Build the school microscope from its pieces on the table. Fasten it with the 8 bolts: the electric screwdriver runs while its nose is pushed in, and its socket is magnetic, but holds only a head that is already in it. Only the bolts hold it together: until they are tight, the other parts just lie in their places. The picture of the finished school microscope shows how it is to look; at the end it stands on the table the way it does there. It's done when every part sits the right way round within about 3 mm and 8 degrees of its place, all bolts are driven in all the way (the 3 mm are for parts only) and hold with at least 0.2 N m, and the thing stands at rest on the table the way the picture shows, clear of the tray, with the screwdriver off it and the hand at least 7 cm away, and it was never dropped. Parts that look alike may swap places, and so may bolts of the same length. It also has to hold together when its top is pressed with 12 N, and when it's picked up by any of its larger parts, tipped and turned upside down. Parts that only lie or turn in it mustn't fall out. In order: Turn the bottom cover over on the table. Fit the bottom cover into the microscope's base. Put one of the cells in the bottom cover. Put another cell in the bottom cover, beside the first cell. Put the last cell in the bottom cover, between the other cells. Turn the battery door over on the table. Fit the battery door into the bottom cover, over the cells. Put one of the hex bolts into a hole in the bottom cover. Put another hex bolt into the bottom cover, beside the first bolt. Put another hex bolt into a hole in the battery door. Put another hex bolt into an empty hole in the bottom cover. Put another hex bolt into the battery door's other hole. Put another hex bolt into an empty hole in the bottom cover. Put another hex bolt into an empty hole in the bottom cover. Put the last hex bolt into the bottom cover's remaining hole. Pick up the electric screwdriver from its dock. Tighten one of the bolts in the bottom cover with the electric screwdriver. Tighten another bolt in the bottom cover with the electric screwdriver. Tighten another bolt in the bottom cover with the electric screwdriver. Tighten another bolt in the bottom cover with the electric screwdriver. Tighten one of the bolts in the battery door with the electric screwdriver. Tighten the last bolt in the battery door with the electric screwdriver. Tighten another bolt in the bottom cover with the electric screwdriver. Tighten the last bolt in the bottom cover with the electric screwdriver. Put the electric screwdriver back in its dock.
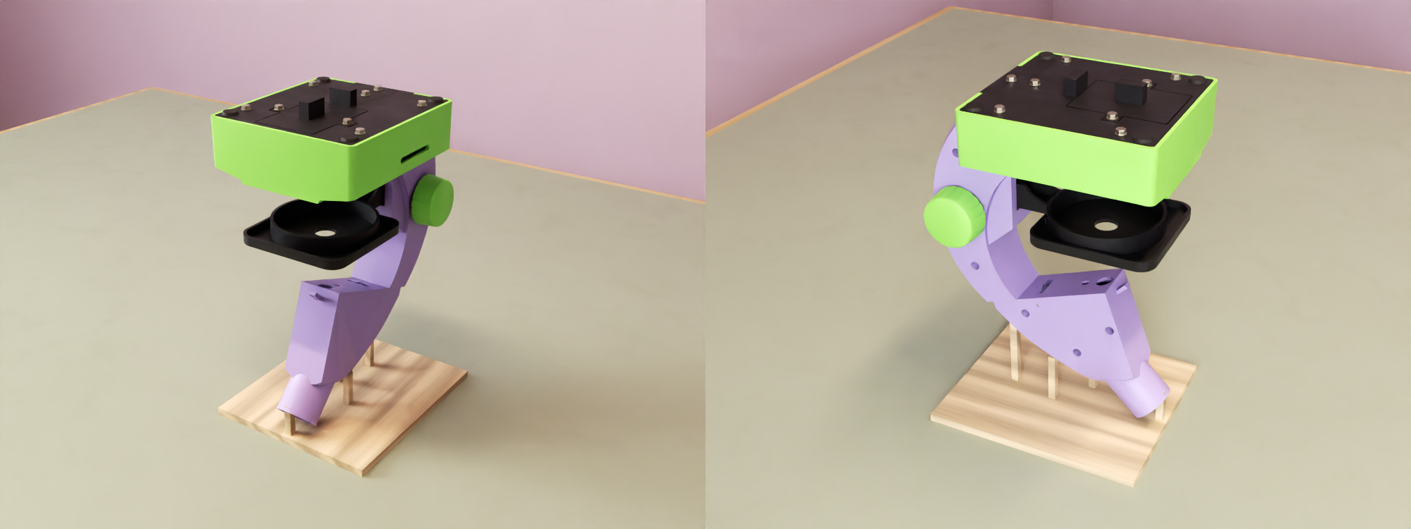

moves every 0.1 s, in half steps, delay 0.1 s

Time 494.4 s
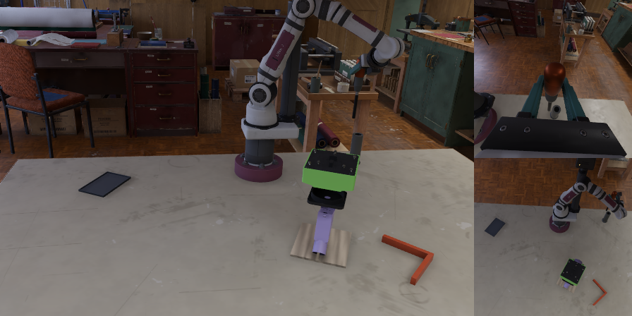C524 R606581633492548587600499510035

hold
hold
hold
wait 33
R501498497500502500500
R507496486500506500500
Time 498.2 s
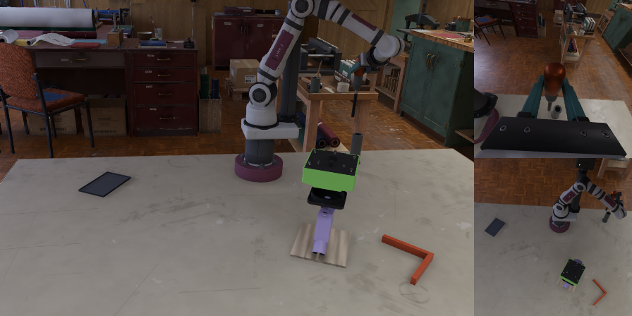C524 R606580632492548587599499510035

R513492470500512500500
R520488447500522500500
R528484429500530500500
R532482409500538500500
R531480397500542500500
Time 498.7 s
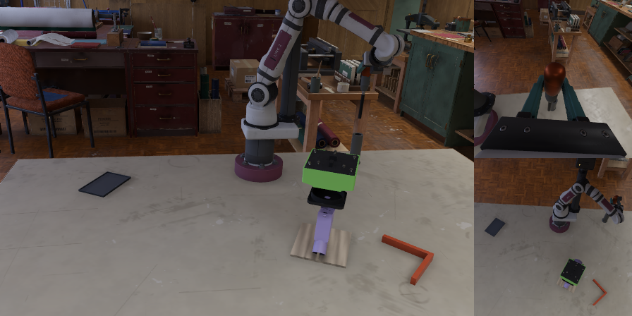C524 R611577620507548588600499492035

R528480389500546500500
R521482388500544500500
R514482387498544501500
R505482386498544501500
R496480386500544500500
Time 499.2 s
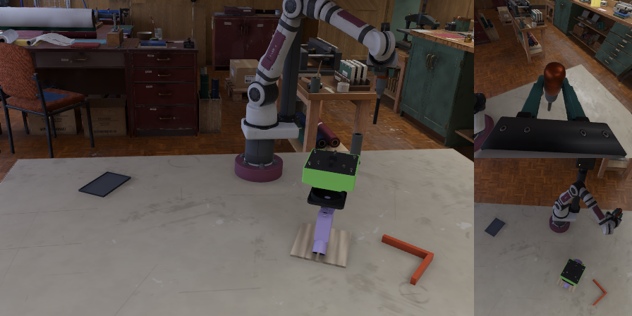C524 R617572591539548578590500455035

R491482386499544498500
R486482388500542500500
R479482389500542500500
R471480388500542500500
R463480392498542501500
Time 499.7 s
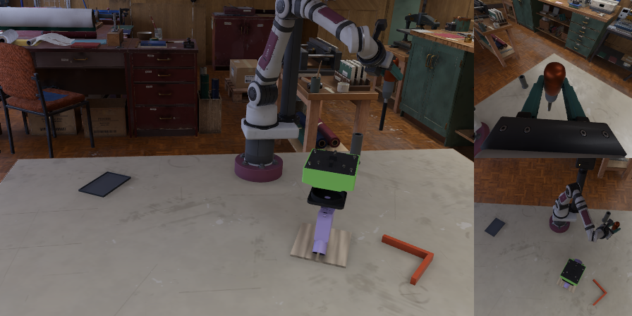C524 R614568562565548559567499426035

R458480394498540501500
R452482396500540500500
R447482399500540500500
R439482402499540498500
R432482405499540498500
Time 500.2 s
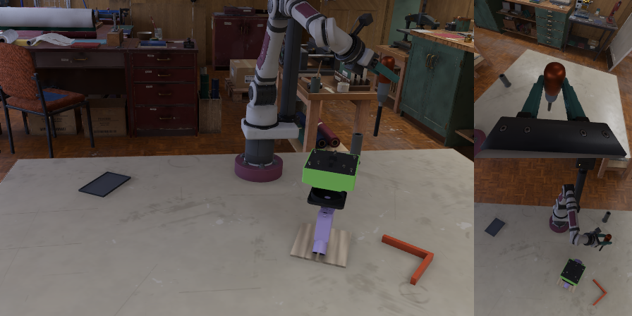C524 R603563535581548533538499407035

R427482410500540500500
R423482414500540500500
R421482419500538500500
R421486425500536500500
R426492436500532500500
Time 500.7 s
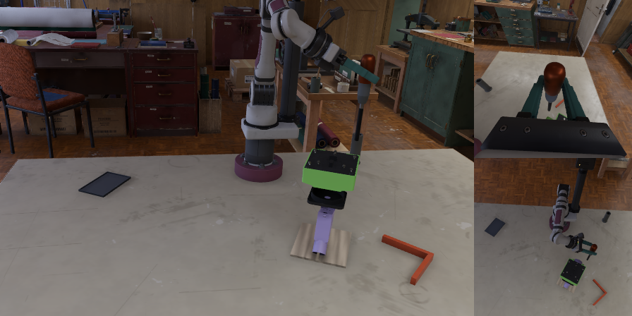C524 R584559512588548504505499400035

R439498450498526501500
R456504465500518500500
R476508480500510500500
R490510491
R497506497498502501500
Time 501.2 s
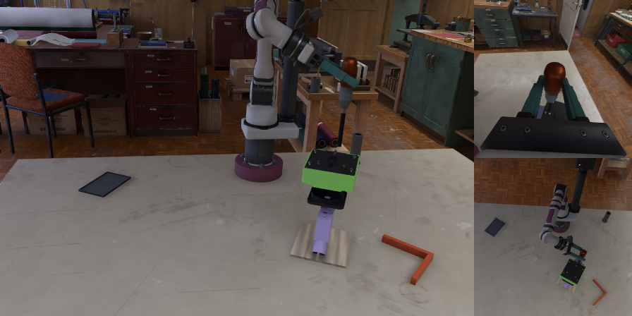C524 R572559502587547489488499401035

hold
hold
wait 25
R498500501
R496504500
R494508501
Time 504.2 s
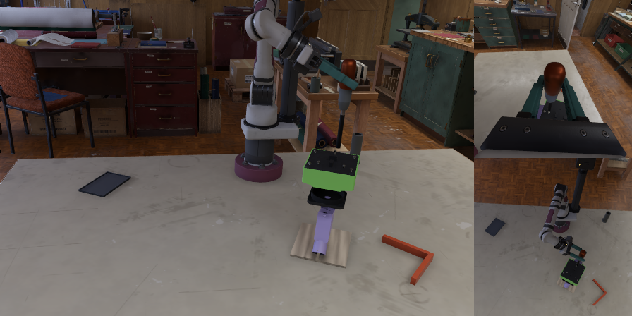C524 R572560502587548489488499401035

R494510501
R493510499
R493510499
R496510500
R500510500
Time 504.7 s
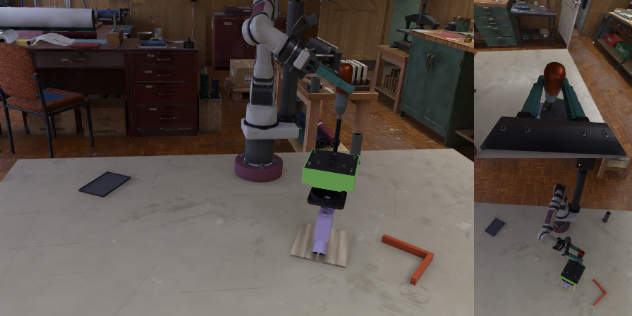C524 R570563502587548489488498401035

R500510500
R500512500
R500512500
R500512500
R500510500500500500500
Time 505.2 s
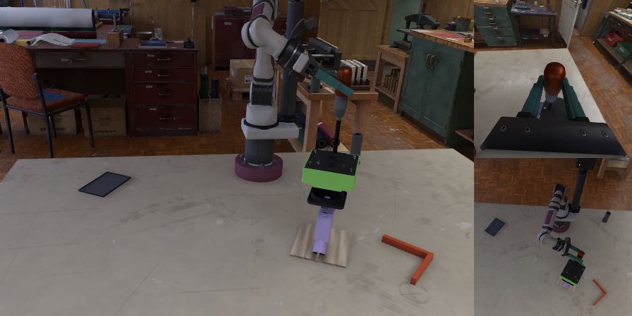C524 R570564502587548489488499401035

hold
hold
hold
R499508498
hold
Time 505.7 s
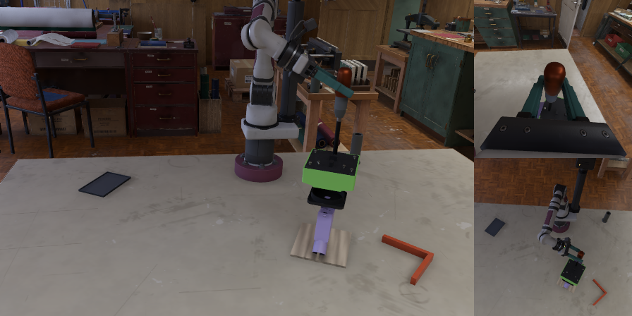C524 R570565502588547489488499401035

hold
hold
R500508500
hold
R499508498
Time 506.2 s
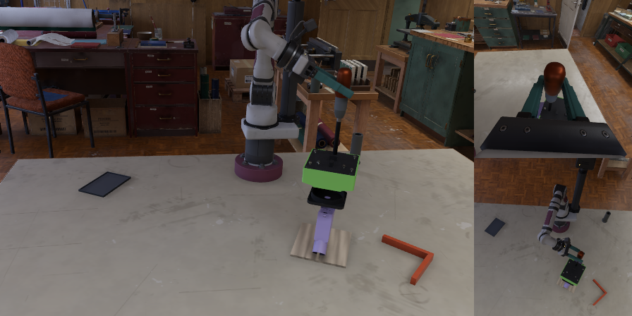C524 R570565502588547489488499401035

hold
hold
hold
hold
hold
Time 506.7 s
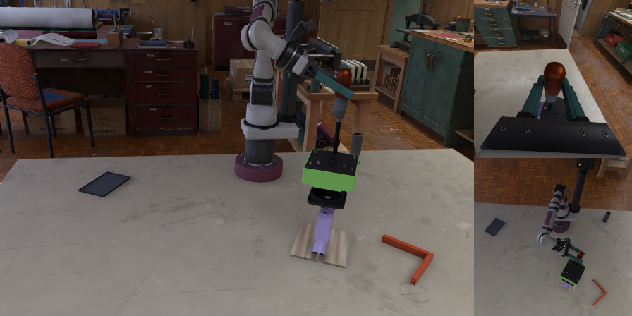C524 R570565502588547489488499401035

R502508499
hold
hold
hold
R499508498
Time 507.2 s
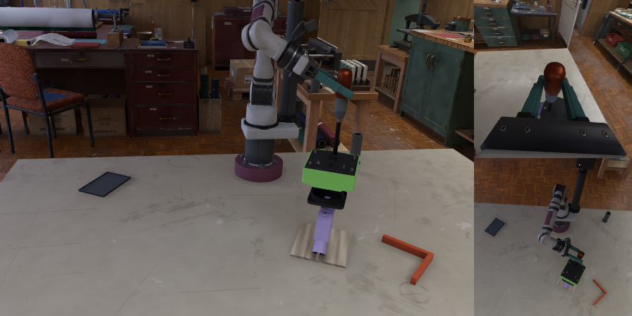C524 R570565502587547489488499401035

hold
hold
hold
hold
hold
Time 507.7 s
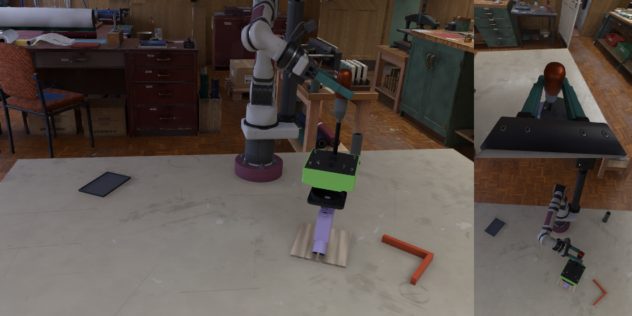C524 R570566502588547489488499401035

hold
R500508500
hold
hold
hold
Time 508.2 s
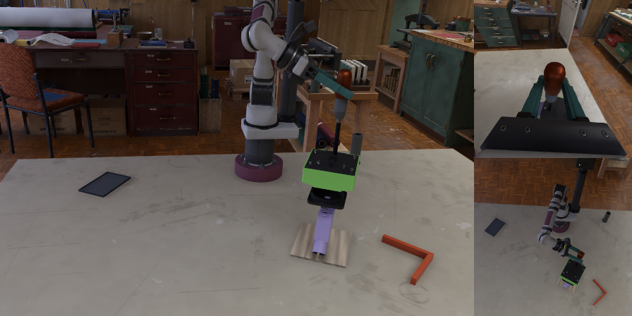C524 R570566502588547489488499401035

hold
R499508498
hold
hold
hold
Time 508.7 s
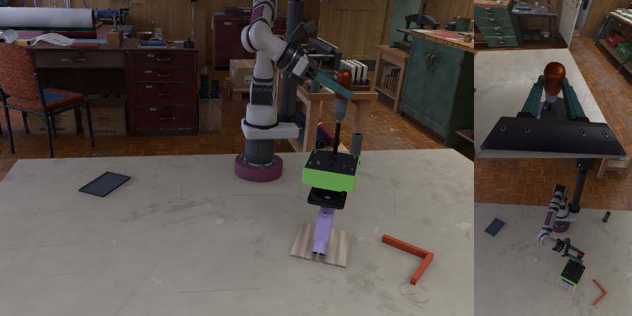C524 R570566502588547490489499401035

hold
hold
hold
hold
hold
R500506500
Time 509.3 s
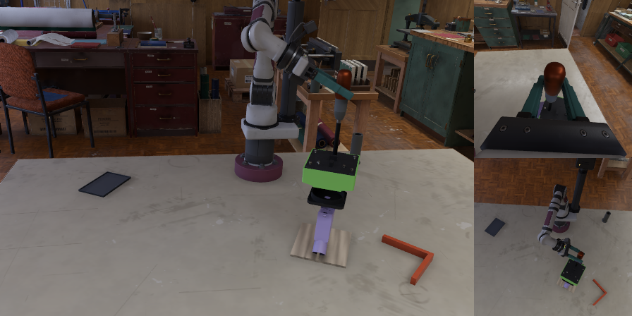C524 R570566502588547489488499401035

R500472500
R502426499
R503424501
R503460501
hold
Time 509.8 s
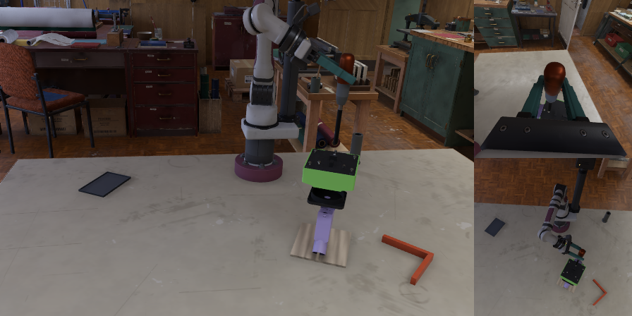C524 R570556502587548489488499401035

R500498500
hold
hold
hold
hold
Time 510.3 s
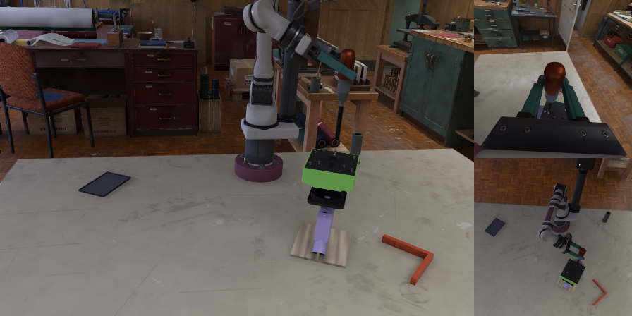C524 R571555502587548489488499401035

hold
hold
hold
hold
hold
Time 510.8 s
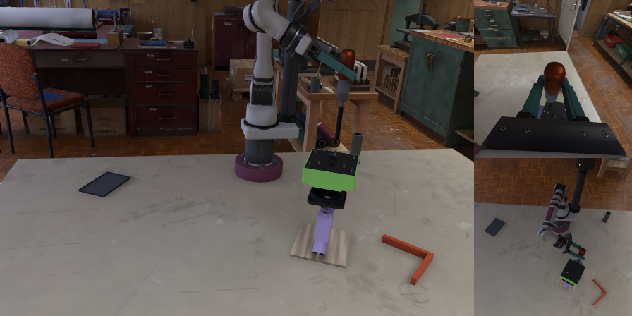C524 R571555502587548489488499401035

hold
hold
hold
hold
hold
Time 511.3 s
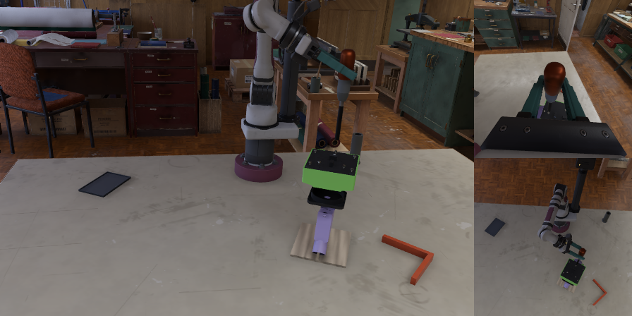C524 R571555502587548489488499401035

hold
hold
hold
hold
hold
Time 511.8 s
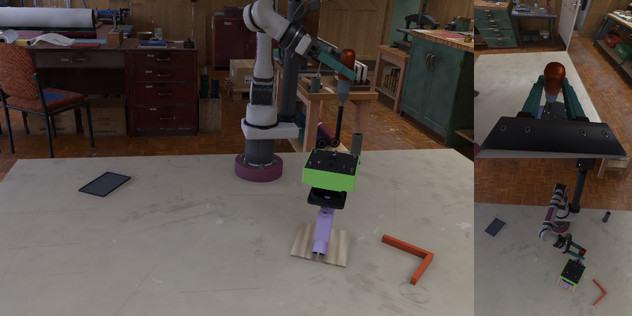C524 R571555502587548489488499401035

hold
hold
hold
hold
hold
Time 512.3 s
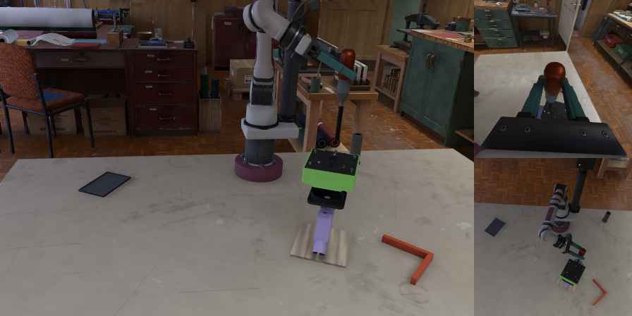C524 R571555502587548489488499401035

hold
hold
hold
hold
hold
